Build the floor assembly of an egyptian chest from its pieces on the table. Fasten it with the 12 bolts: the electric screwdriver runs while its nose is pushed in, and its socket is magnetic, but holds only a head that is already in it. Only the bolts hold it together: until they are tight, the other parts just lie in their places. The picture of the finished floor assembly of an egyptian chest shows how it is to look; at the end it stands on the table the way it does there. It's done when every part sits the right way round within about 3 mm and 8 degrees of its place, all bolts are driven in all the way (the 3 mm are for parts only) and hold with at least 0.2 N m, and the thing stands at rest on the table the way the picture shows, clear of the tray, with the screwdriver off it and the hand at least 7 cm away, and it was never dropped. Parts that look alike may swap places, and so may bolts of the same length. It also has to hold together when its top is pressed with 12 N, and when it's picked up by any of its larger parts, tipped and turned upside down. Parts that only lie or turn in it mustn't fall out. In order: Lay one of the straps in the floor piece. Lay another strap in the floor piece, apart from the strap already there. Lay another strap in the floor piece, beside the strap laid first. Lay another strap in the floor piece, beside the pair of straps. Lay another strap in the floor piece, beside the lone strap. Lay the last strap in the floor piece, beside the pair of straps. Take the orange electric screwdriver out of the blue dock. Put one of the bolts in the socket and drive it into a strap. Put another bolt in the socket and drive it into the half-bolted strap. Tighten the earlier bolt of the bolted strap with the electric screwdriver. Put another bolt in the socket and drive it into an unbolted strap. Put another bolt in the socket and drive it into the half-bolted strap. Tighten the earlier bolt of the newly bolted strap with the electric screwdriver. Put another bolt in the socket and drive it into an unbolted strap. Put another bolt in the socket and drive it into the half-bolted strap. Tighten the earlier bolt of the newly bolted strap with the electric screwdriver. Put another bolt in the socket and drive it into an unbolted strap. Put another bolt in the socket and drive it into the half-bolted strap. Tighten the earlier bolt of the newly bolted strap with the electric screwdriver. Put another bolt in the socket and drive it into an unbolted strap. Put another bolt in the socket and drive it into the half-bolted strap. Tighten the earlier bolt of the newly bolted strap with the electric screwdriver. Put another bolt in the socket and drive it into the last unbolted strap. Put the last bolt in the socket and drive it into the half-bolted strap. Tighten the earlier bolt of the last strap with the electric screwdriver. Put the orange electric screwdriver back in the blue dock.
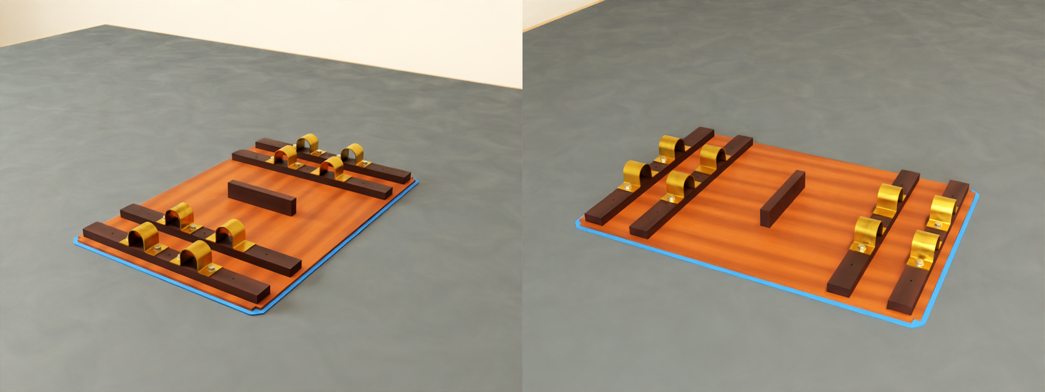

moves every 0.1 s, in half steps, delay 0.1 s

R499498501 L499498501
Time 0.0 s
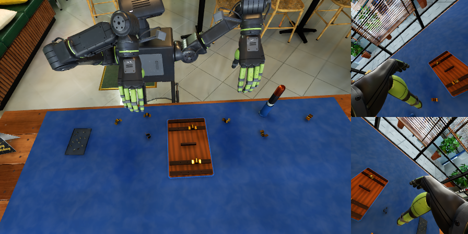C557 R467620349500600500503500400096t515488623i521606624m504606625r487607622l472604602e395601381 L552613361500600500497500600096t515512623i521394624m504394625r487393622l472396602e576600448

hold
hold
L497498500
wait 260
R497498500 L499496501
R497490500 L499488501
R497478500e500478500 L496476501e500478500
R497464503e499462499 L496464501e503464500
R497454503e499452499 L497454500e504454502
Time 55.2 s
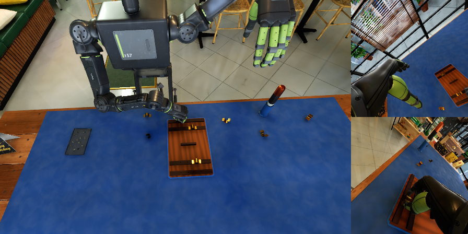C557 R502697372502600500600498503006t516531624i516561625m507545565r490542558l478541553e408674384 L548572347500600500497500600096t515512623i521394624m504394625r487393622l472396602e571559433

hold
R499500501i500494499
hold
R501504501499500499500
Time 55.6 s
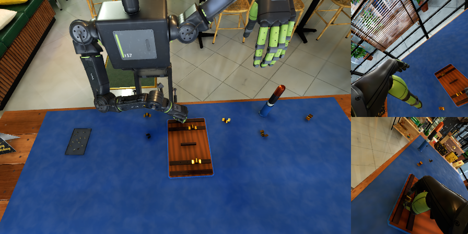C557 R502697372502600500600498503006t516532624i515562626m507545565r490542558l478541553e408674384 L548572347500600500497500600096t515512623i521394624m504394625r487393622l472396602e571559433

R503506503
R501506504500500497500
R500504503
R499504501499500499500
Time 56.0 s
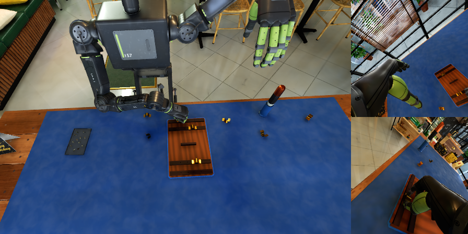C557 R502699372503600500600497503006t516532624i515562626m507545565r490542558l478541553e407675385 L548572347500600500497500600096t515512623i521394624m504394625r487393622l472396602e571559433

hold
Rt500506499i501494498
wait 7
Rt500503499i500497499
Rt499500500i500499500
Rt500498500i500502500
Rt500496500i500504500
Rt500489500i500511500m500500502r500500502l500500501
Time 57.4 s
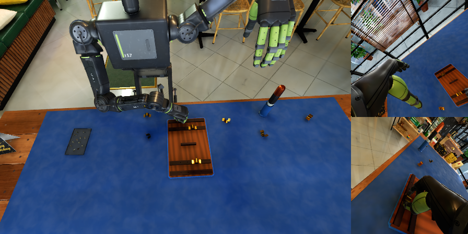C557 R502699372503600499600497503008t516530624i515562626m507545565r490542558l478541553e407675385 L548572347500600500497500600096t515512623i521394624m504394625r487393622l472396602e571559433

Rl500499504
Rt500494500m500498505
Rm500499507r500500502l501499504
hold
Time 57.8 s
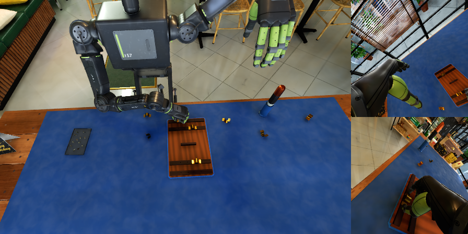C557 R502699372503600499600497503023t515520624i515573626m507543569r490542561l478540557e407675385 L548572347500600500497500600096t515512623i521394624m504394625r487393622l472396602e571559433

Rr500500502l500500502
Rm500500502r500500502
R499496501l500500501
R499494501r500500502
R499492501
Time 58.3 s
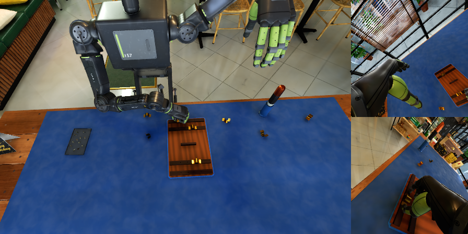C557 R502699372503600499600497503023t515520624i515574626m507543574r490541564l478539559e407675385 L548572347500600500497500600096t515512623i521394624m504394625r487393622l472396602e571559433

R497486500r500499501
R497476500r500499501e502488482
R499472501e499482473
R499476501e498482474
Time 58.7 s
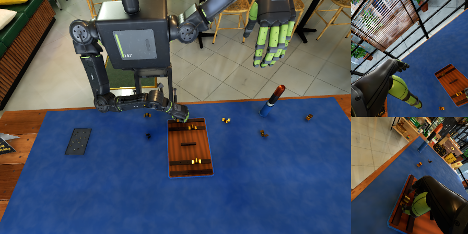C557 R502696372504600499600496503023t515520624i515574626m507543574r490541565l479539559e407674384 L548572347500600500497500600096t515512623i521394624m504394625r487393622l472396602e571559433

R499484501r500500501
R499490501
hold
hold
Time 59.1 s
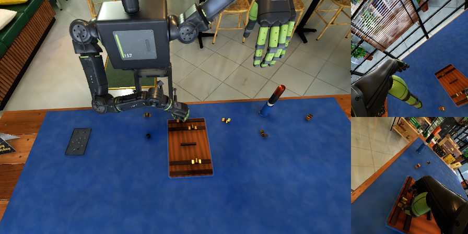C557 R502693372503600499600497503023t515520624i515574626m507543574r490540566l479539559e407672380 L548572347500600500497500600096t515512623i521394624m504394625r487393622l472396602e571559433

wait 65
L499498501
L504504502
L516514499
L528526495
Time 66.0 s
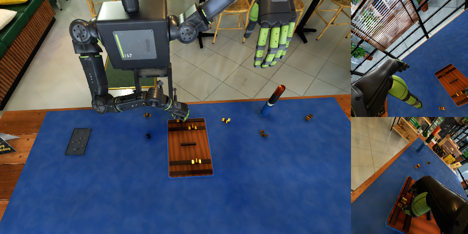C557 R502693372504600499600497503023t515520624i515574626m507543574r490540566l479539559e407672380 L549573347500600500497500600096t515512623i521394624m504394625r487393622l472396602e571560433

L537540492e530542494
L545552493
L551566490503502500500e538564494
L554576490
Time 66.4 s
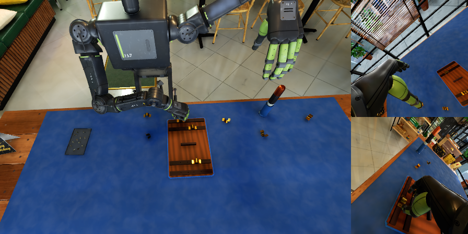C557 R502693372503600499600497503023t515520624i515574626m507543574r490540566l479539559e407672380 L559585344500600500498500600096t515512623i521394624m504394625r487393622l472396602e579571432

L554590490501504499500e540586493
L550598489501504499500
L546610490501504499500e531606492
L536614491501504499500
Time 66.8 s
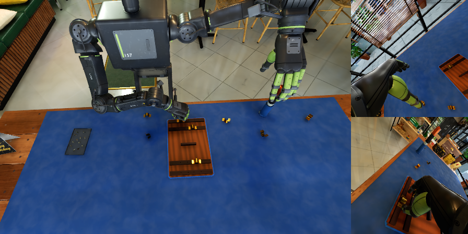C557 R502693372503600499600497503023t515520624i515574626m507543574r490540566l479539559e407671380 L571607342500600502500498600096t515512623i521394624m504394625r487393622l472396602e587591431

L526618492501506499500
L516620493501508499500
L503620494500508500500
L493614496499506499500
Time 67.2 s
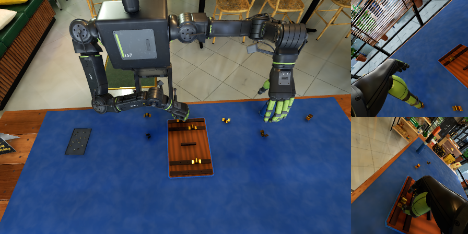C557 R502693372503600499600497503023t515520624i515574626m507543574r490540566l479539559e407671380 L575634340500600503505497600096t515512623i521394624m504394625r487393622l472396602e588617430

L486608497499506499500e482604501
L479598498500506500500e476596501
L472588499499506499500e472590499
L469576499497506500500e469582502
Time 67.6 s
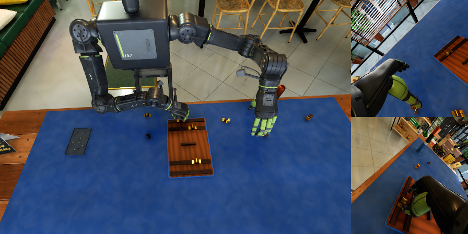C557 R502693372503600499600497503023t515520624i515574626m507543574r490540566l479539559e407672380 L572654339500600502509498600096t515512623i521394624m504394625r487393622l472396602e585633430

L469566499497506500500e469570502
L472552499497506500500e470556501
L476540501e474544502
L479528501
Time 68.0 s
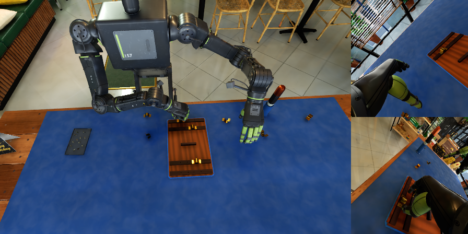C557 R502693372504600499600497503023t515520624i515574626m507543574r490540566l479539559e407672380 L566669338500600500514500599096t515512623i521394624m504394625r487393622l472396602e577651430

L484516501500502500500e487522501
L491506503
hold
hold
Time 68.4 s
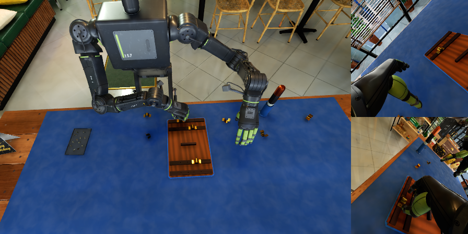C557 R502693372503600499600497503023t515520624i515574626m507543574r490540566l479539559e407672380 L564671339500600500515500599096t515512623i521394624m504394625r487393622l472396602e575653430

hold
hold
L499498501
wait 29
Li499500500m500507500r500502500
Li497500500m500533494r500520501l501508504
Li495500500m501555473r501551487l503537506
Li495500500m502550457r502562457l507561486
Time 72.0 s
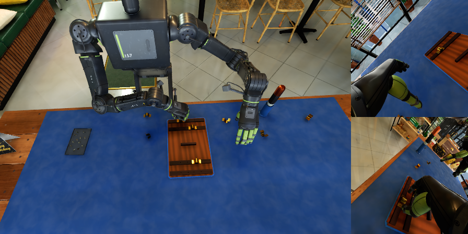C557 R502693372503600499600497503023t515520624i515574626m507543574r490540566l479539559e407672380 L564671339500600500514500599096t515512623i520394624m504406625r487399622l472397603e576653430

Lm502527461r502541448l506552460
Ll504525456
Lm500502493l500503475
Lm500500495l501500492
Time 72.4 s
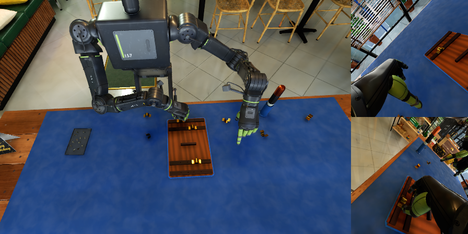C557 R502693372503600499600497503023t515520624i515574626m507543574r490540566l479539559e407672380 L564671339500600500514500599072t515512623i515395624m506457579r490460570l479461567e576653430

Lr500500498l501500498
Lr500500498l500500498
Lr500500498l500500498
Lt500499501i500502501r500500498l500500497
